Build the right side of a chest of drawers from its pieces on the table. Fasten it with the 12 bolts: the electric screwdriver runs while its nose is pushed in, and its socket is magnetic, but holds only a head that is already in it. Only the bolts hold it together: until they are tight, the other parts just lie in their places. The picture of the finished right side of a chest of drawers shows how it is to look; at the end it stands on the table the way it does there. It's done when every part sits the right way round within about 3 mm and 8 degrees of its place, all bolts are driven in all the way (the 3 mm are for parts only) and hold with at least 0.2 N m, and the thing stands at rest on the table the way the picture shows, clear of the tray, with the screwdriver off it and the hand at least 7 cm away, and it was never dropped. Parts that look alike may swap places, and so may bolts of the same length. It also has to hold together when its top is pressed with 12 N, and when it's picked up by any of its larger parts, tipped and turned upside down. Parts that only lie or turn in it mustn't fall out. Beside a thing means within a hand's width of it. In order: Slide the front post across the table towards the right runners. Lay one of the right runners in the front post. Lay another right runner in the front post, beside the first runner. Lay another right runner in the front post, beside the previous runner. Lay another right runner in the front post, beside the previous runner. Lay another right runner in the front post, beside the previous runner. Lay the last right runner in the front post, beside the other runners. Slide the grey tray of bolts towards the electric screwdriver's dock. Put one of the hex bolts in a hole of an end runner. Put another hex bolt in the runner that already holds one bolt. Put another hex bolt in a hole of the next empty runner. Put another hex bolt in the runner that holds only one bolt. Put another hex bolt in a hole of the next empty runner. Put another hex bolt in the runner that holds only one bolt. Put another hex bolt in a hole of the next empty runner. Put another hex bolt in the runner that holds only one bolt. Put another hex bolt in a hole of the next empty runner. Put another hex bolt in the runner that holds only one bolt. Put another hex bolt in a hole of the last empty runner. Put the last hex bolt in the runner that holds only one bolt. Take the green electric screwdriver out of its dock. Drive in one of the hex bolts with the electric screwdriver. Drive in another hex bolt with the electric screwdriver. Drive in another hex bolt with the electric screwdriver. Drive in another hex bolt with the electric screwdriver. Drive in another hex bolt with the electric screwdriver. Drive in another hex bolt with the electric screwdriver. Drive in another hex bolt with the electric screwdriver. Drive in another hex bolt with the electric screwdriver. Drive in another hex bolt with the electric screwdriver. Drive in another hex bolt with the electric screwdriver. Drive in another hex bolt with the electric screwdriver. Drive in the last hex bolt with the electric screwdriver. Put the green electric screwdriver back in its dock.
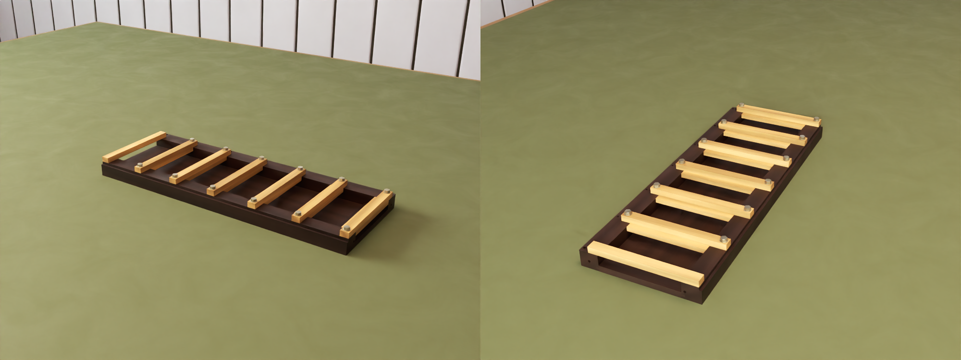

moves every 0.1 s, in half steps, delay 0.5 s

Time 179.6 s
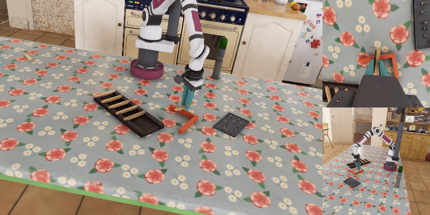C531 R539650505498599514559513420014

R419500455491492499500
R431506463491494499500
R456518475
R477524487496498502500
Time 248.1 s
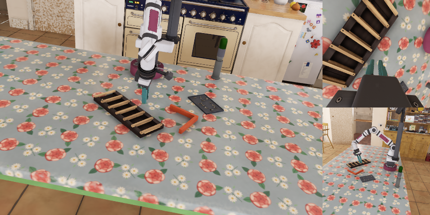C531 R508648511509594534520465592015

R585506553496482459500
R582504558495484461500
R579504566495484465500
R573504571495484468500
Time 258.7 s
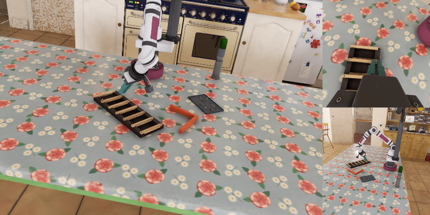C531 R478650527464582544575498566006

R500504500
R500504500
hold
R500502500
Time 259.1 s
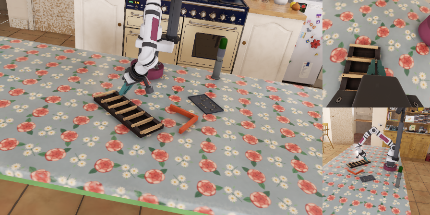C531 R478652527464583543575498566006

hold
hold
hold
hold
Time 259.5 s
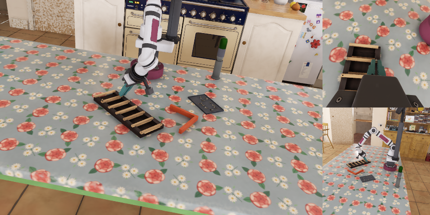C531 R478652527464583543575498566006

hold
R500502500
R499504502
R499504502
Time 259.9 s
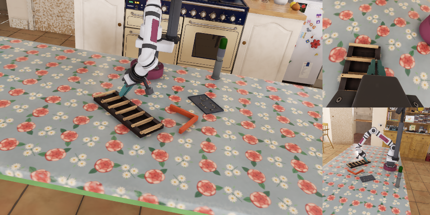C531 R478653527464583543575498566006

R500506500
hold
R500502500
hold
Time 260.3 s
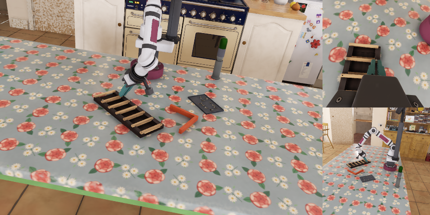C531 R478653527464583543575498566006

hold
hold
hold
hold
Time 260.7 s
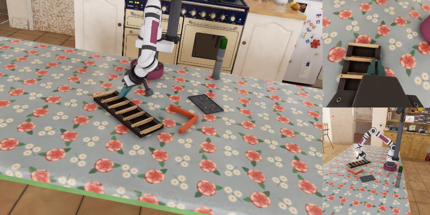C531 R478654527464583543575498566006

hold
R500500500500500500514
R500500500500500500506
hold
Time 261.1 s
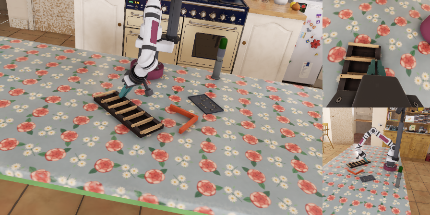C531 R478654527464583543575498566006

hold
hold
R500496500
R500490500
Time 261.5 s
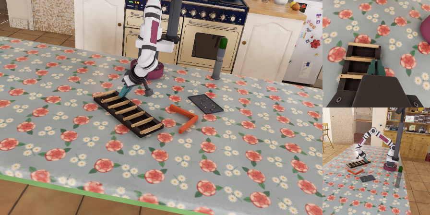C531 R478654527464583543575498566012

R501478498
R504466498499498497500
R518466491499496487500
R537472484499492473500
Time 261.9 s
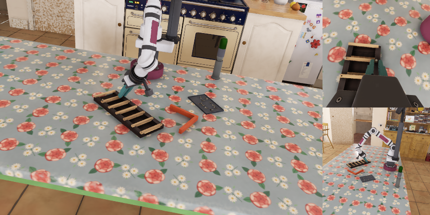C531 R478654527464583543575498566012

R561488478499486458500
R580502475497480447500
R591508477494478441500
R594508482491476438503
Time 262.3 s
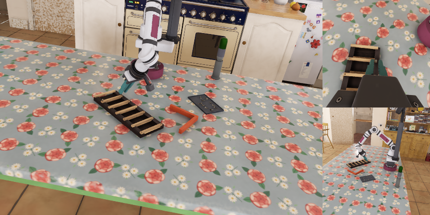C531 R480647526467585542574495567012

R597508489489474442500
R597506496488474443500
R597506500487476445500
R598508506485476447503
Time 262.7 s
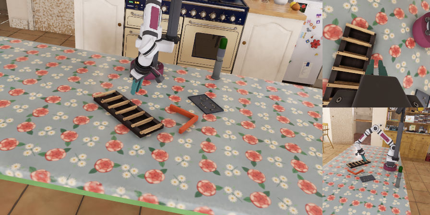C531 R496646521494592538558472577012

R598508513485476451495
R597506517485478454500
R595506524483478457500
R593504530481480460500
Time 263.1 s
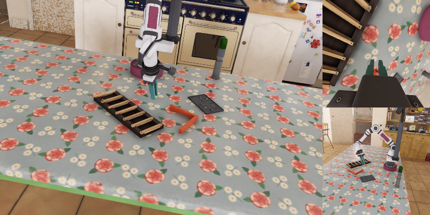C531 R517648520525591532527461588015

R590506535479480464500
R587510540479478467500
R582510546480478472500
R577508550480478477500
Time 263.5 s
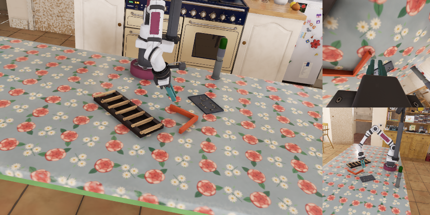C531 R539650524549582529497468595010

R563510545482482480500
R549516535486486485500
R529518522491492492500
R511516512
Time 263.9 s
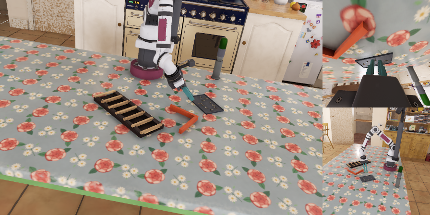C531 R558651532563573527476486596010

hold
R500502500
hold
hold
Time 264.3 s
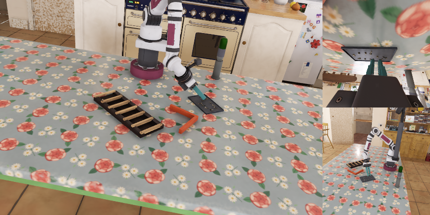C531 R569654540567569526465499594010

hold
hold
hold
hold
hold
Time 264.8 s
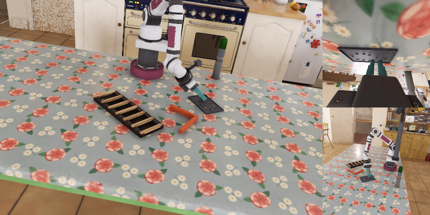C531 R569656540567569526465499593010

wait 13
R500502500500498500505
R500506500500492500500
R500508500500488500500
R500510500500492500497
R500510500
R500506500
R500504500500500500497
hold
R499504502500500500497
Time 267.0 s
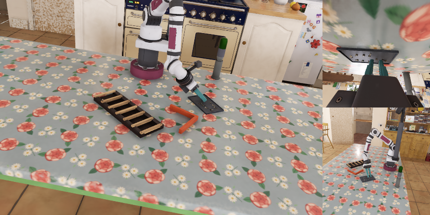C531 R569657540566569530459499591015

hold
hold
hold
hold
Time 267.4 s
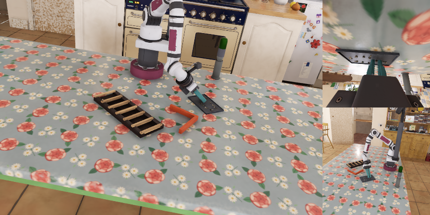C531 R569658540566569530459499591008

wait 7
R499500502
R499492502
R495482497501500503500
R484474484504504505500
R470472470509508508500
R453480456514512512500
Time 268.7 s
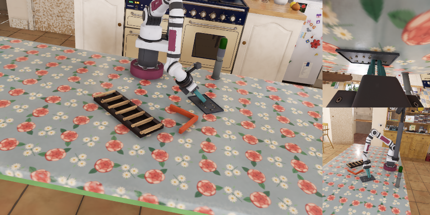C531 R569658540566568530459500591006

R441488445516514516500
R430494440517516521500
R424496441516516526500
R421498446514516529500
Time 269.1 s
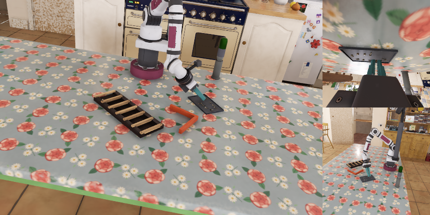C531 R566653538565570530461497592006

R420498451512516532500
R419498455511516534500
R417496458511518537500
R415496462509518540500
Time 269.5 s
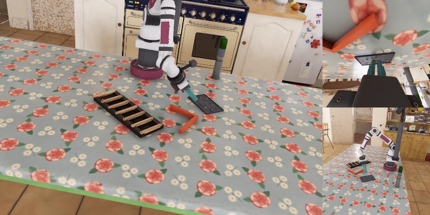C531 R552651526559574532473481594006

R412498462508520542500
R410498468508522544500
R411498474507522546500
R410496475506524548500
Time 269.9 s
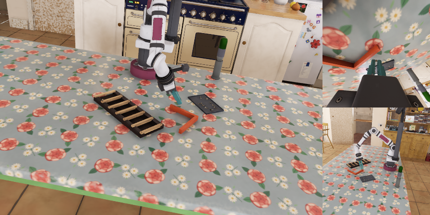C531 R534650515544583533491468594006

R408496479505526547500
R405496484503526548500
R402496487502528550500
R403496490501530552500
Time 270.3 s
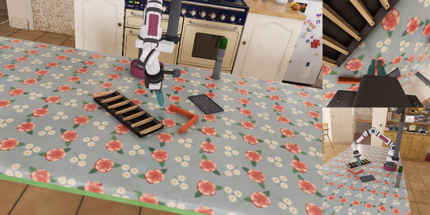C531 R515649508522592534517463591006

R404496493500528553500
R410496497500526550500
R422500500499524545500
R447510503499516530500
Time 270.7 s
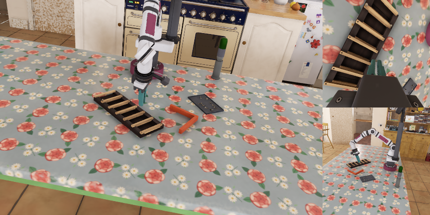C531 R494647503496594535547471583006

R472516503500508517500
R489516502
R499512502499500504500
R500506500
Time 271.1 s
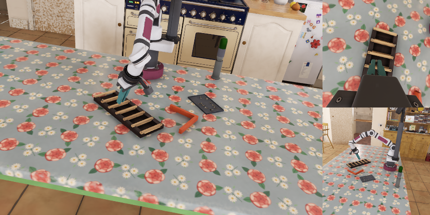C531 R474647502471588538571493570006

hold
hold
hold
hold
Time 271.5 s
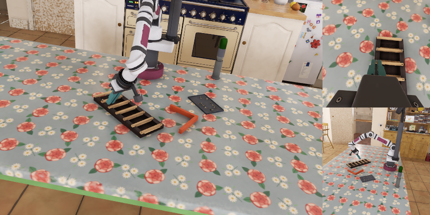C531 R469649502464584540575501566006

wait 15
R500502500
R501504498
R501506498
R503508499
R503508499501500498500
R500506500
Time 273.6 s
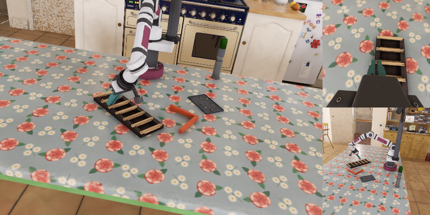C531 R469650502463584540575502566006

R500504500500500500500
R500504500
R500504500
hold
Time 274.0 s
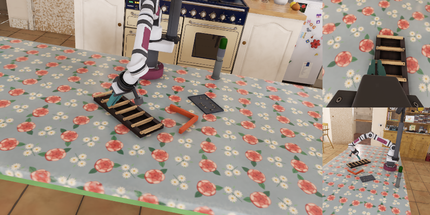C531 R469652502463584540575501566006

hold
hold
hold
hold
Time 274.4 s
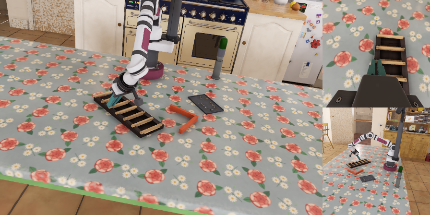C531 R469652502463584541575501566006

hold
R499504502
hold
R497502501
R497500501
R498500503
R499500502
hold
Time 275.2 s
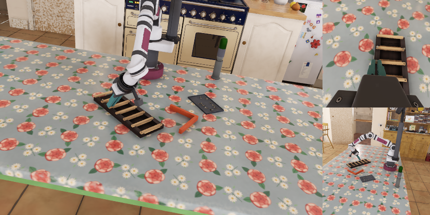C531 R469652502463584540575501566006

hold
R501502498
hold
hold
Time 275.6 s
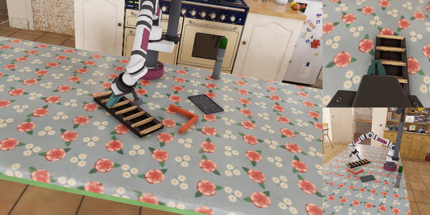C531 R468652503463584540575501566006

hold
hold
hold
hold
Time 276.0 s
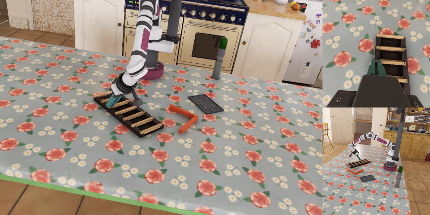C531 R469653502463584540575501566006

R500502500
R501504503
R501504503
R500504500
R500504500
R500504500
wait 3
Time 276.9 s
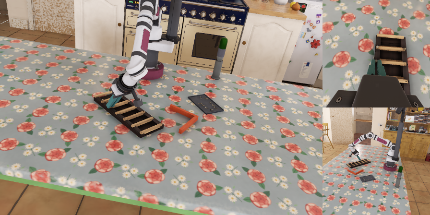C531 R469653503463584540575501566006

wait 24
R500504500500500500506
hold
hold
hold
R500498500
R500494500
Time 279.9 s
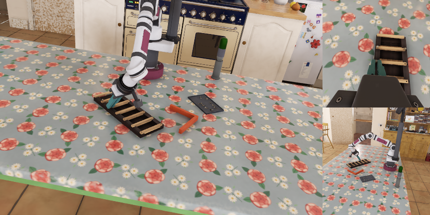C531 R469654503463583541575501566006

R500486500
R501472498
R508464498502496497500
R526466501508484491500
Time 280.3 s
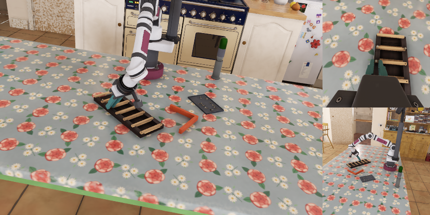C531 R469654503463583541575501566012

R546476500516472484500
R570490497521458476500
R588500499526448472500
R595506506529444469500
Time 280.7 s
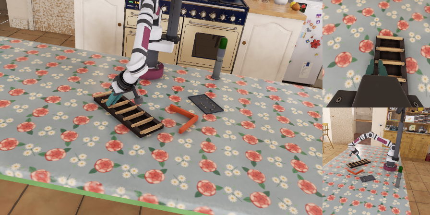C531 R469648502463584540574500567012

R597508510530444467500
R596508512530444467500
R593510512530446467500
R592508517530446467500
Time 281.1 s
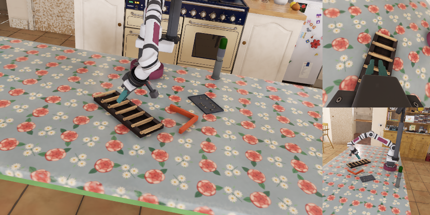C531 R484645502464583542549479585012

R592508521528444466500
R592508524529444464500
R595508528529446464500
R593508530529446464500
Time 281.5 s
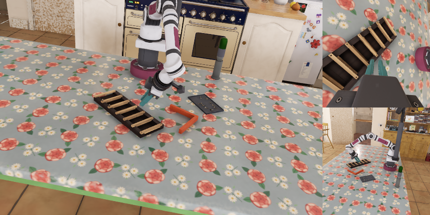C531 R505647504464582545502452588012

R591506533529446464500
R590506535529446464500
R591504537530446463500
R587504542530446463500
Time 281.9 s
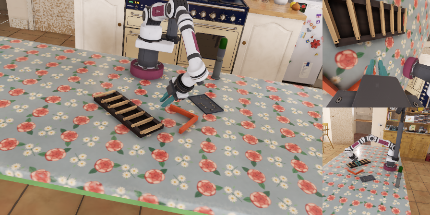C531 R525648510465580548455440566012

R584504547530446463500
R582506551530448463500
R580506549530448463500
R574510551529448461500
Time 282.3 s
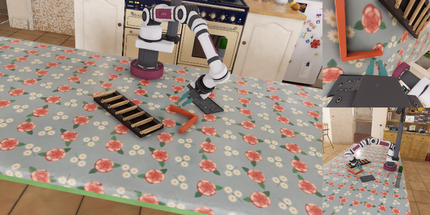C531 R545650517465578551419447526012

R567512550527452463500
R554516542523462470500
R537520527517474478500
R520518513508488488500
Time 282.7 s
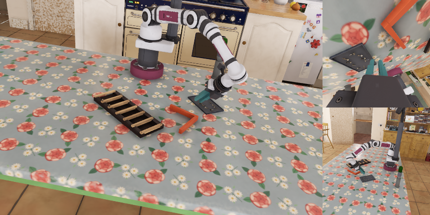C531 R563651528464576554407470479012

R508514506503496495500
hold
hold
hold
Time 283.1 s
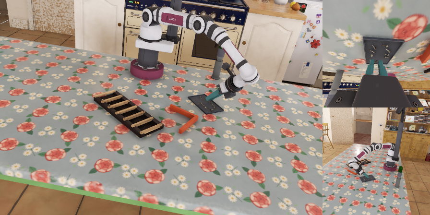C531 R575654537464574556414497449012

hold
hold
hold
hold
